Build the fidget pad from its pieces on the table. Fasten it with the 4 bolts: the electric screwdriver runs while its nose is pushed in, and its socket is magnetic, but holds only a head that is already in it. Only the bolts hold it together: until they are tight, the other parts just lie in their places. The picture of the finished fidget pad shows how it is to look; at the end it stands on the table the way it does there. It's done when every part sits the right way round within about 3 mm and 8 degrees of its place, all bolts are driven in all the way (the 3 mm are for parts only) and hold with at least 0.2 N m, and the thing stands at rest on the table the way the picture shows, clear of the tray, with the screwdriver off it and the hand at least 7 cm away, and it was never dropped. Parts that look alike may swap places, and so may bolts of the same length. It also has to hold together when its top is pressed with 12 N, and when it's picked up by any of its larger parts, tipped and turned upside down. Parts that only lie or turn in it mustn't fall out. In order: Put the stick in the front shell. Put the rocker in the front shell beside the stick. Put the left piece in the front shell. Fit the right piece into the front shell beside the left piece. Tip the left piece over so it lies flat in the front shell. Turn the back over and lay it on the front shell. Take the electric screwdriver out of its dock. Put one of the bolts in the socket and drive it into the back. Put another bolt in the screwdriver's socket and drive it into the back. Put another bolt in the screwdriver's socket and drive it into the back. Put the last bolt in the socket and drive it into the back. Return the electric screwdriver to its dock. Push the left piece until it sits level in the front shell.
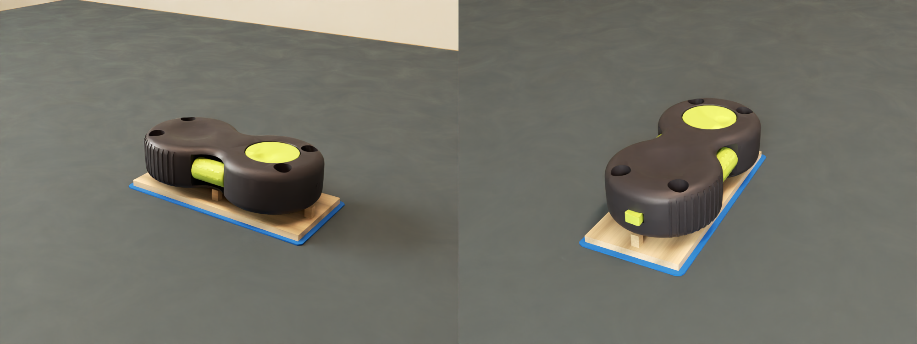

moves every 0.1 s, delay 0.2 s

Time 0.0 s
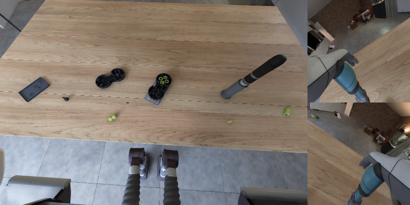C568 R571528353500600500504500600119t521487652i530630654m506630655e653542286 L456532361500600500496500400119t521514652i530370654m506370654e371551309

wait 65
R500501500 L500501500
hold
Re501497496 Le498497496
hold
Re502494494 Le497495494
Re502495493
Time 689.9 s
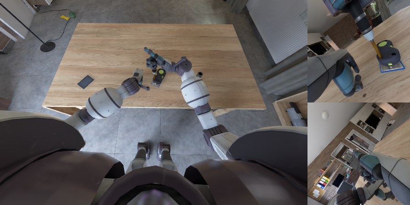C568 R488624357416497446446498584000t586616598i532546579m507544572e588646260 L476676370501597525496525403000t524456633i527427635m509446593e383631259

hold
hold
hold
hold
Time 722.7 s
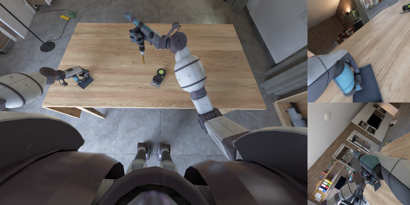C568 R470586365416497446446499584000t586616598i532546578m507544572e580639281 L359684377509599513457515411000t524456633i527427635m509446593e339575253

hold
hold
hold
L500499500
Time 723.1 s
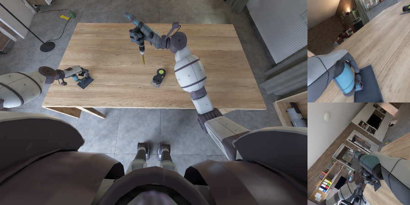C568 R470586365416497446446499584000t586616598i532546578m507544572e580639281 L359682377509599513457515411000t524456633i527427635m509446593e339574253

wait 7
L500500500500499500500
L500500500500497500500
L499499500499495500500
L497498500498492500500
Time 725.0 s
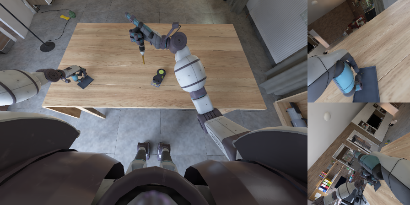C568 R470587364416497446446499584000t586616598i532546578m507544572e580639281 L356681377505599509482510402000t524456633i527427635m509446593e336563256

L496498501498488501500
L496499501499489501500
L497499501499492501500
L499500501500495501500
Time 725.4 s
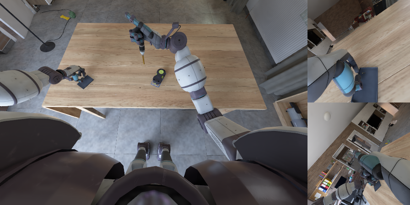C568 R470586364416497446446499584000t586616598i532546578m507544572e580639281 L355681377503600507497508400000t524456633i527427635m509446593e336564254

hold
L499500499500499500500
L499499500
hold
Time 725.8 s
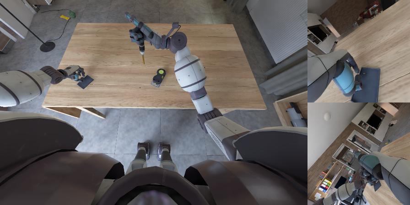C568 R470586364416497446446499584000t586616598i532546578m507544572e580639281 L355681377501600507505507400000t524456633i527427635m509446593e336566253

hold
hold
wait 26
L503501500500499500500
L507501500500498500500
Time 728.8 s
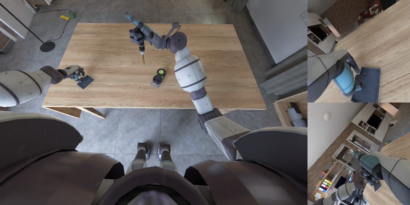C568 R470586364416497446446499584000t586616598i532546578m507544572e580639281 L354680377501600507506507400000t524456633i527427635m509446593e336566253

L511503501500497500500
L513504502500496500500
L513506502500497500500
L510506501500498500500
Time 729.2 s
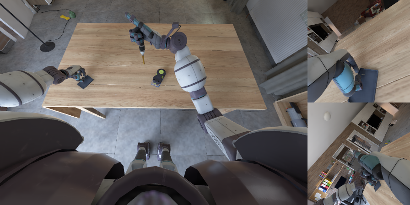C568 R470586365416497446446499584000t586616598i532546578m507544572e580639281 L357681377501600507509507401000t524456633i527427635m509446593e337567253

L505504500
L502503500500499500500
hold
hold
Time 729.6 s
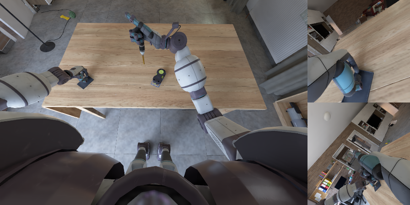C568 R470586364416497446446499584000t586616598i532546578m507544572e580639281 L361683378501600507512507401000t524456633i527427635m509446593e338571253

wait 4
L500501499
hold
L500502500
L500503500
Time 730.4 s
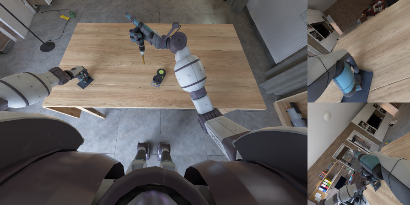C568 R470586364416497446446499584000t586616598i532546578m507544572e580639281 L361684378501600507512507401000t524456633i527427635m509446593e338572253

L501503500
L500500500
hold
L500500500
hold
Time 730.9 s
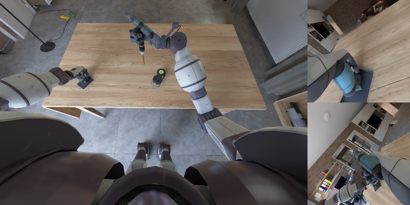C568 R470587365416497446446499584000t586616598i532546578m507544572e580639281 L361684378501600507512507401000t524456633i527427635m509446593e338572253

hold
Li499499501
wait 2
L500501499
Lt500497500i500503500
Lt500495500i501505500
Li501505500
L500501500t500496500i501505500
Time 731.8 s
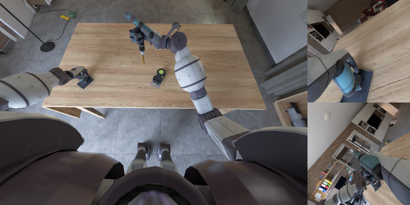C568 R470586365416497446446499584000t586616598i532546578m507544572e580639281 L361684377501600507512507401000t524456633i527427636m509446593e338572253

Lt500496500
Lt500499499i500502499
Lt500497498i500504498m500500497
Lt501496498i501505498m500501496
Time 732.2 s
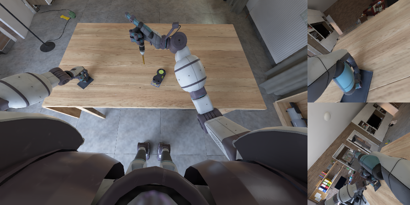C568 R470586365416497446446499584000t586616598i532546578m507544572e580639281 L361684378501600507512507401000t524451633i528433636m509446593e338572253

L500500500
L500498500t501496498i501504498m500500496
L500496500t501497499i500502499m500500496
L500493500m500500496
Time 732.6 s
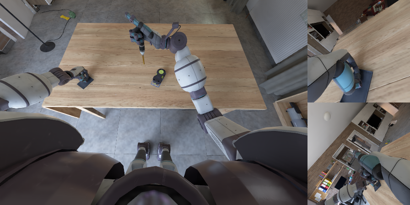C568 R470587364416497446446499584000t586616598i532546578m507544572e580639281 L361684377501600507512507401000t524450633i528435635m509446589e338572253

L501492500m500500496
L501493500m500499497
hold
L500498500
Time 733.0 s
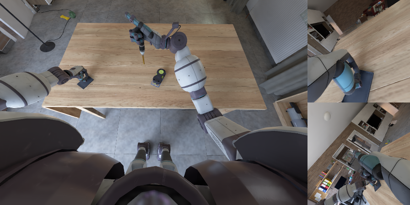C568 R470586364416497446446499584000t586616598i532546578m507544572e580639281 L361682377501600507512507401000t524450633i528435635m509446584e338571252

hold
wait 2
Lt500497498
hold
hold
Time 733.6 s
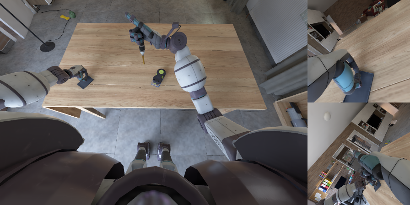C568 R470586364416497446446499584000t586616598i532546578m507544572e580639281 L361681377501600507512507401000t524450633i528434635m509445583e337570252

Lt501497498
hold
hold
hold
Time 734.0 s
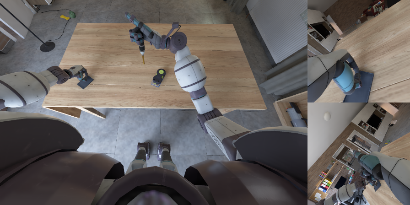C568 R470586364416497446446499584000t586616598i532546578m507544572e580639281 L361681377501600507512507401000t524450633i528435635m509445583e337570252

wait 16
L503499499501501501500
L508498498502502503500
L518496497504504505500
L529493497506506507500
L539492495508508509500
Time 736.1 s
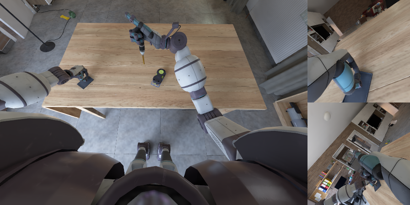C568 R470587364416497446446499584000t586616598i532546578m507544572e581639281 L363681377498600509510509401000t524450633i528435635m509445583e337570252

L545492494510510510500
L548492494511511511500
L548491496511511511500
L549490496511510511500e508522495
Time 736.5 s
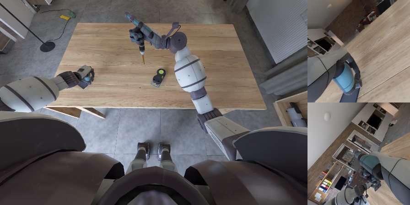C568 R470587365416496446446499584000t586616598i532546578m507544572e580639281 L379677376488597521496521402000t524450633i528435635m509445583e338575248

L549489494511510512500
L548489493511511512500
L547490492510511511500
L546491492510511511500
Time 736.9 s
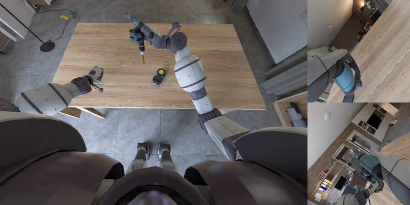C568 R470586364416497446446499584000t586616598i532546578m507544572e580639281 L398672375476589538477533408000t524450633i528435635m509445583e341583245

L546491492511511511500
L545491492511511511500e513524497
L546491493511510511500
L545490495511510512500
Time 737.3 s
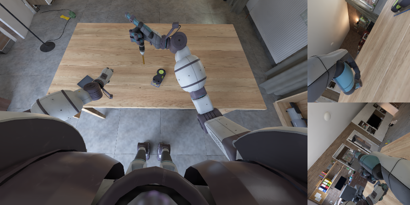C568 R470586364416497446446499584000t586616598i532546578m507544572e580639281 L417668372470578555458541419000t524450633i528435635m509445583e346594243

L545491495511511511500e516522502
L545491495511511511500
L546492494511511511500
L547492493510511511500i500503499
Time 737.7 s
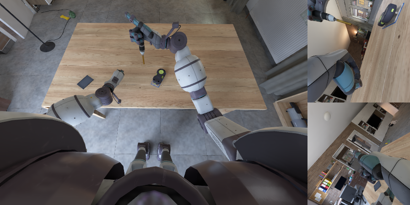C568 R470586364416497446446499584000t586616598i532546578m507544572e580639281 L438662371467561572438543435000t524450633i528435635m509445583e354606244

L546488495510511511500e516518507
L546488495511511511500
L544491496511511511500e516516509
L544493496511511511500
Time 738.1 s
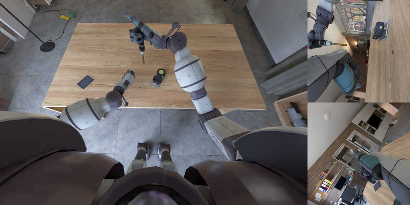C568 R470586365416497446446499584000t586616598i532546578m507544572e580639281 L457658369470544585422540452000t524450633i528435635m509445583e361614246

L545492496510511511500
L547492495510511511500e518515513
L547492496511511511500
L544492496511511511500
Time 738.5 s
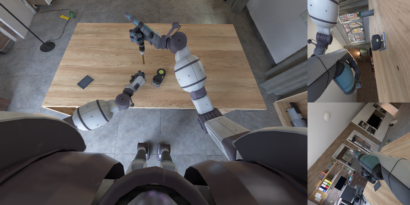C568 R470586364416497446446499584000t586616598i532546578m507544572e581639281 L473654368476529593412533467000t524450633i528435635m509445583e367620248

L540491496510510511500e514508515
L535488497508509509500
L529486501507508507500
L519486503504505505500
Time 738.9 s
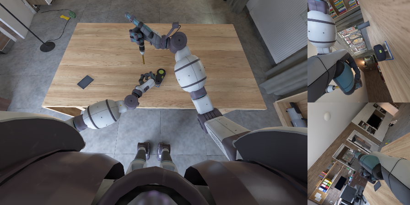C568 R470586364416497446446499584000t586616598i532546578m507544572e580639281 L492650367487512598404522484000t524450633i528435635m509445583e374625254

L510486503502503503500
L503488502
L500493500
L499497500t500497498
